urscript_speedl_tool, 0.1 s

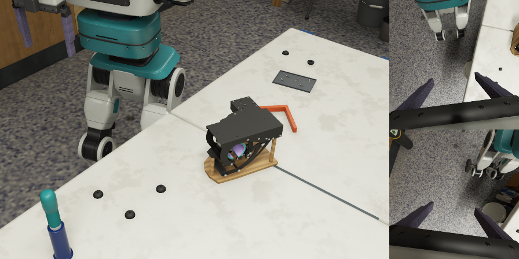R -729 654 1338, 1 100 0, 94 -1 -35, 128. L -394 634 1143, 0 100 0, 94 0 -34, 128. Base. Camera 971, 1 63 78, 100 -2 0

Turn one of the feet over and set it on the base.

speedl(in_tool([0.000, 0.000, 0.000, 0.00, 0.00, 0.00]), a=5) # right
rq_move(0) # right
speedl(in_tool([0.000, 0.000, 0.000, 0.00, 0.00, 0.00]), a=5) # left
rq_move(0) # left
set_base([0.142, 0.000, -0.01])
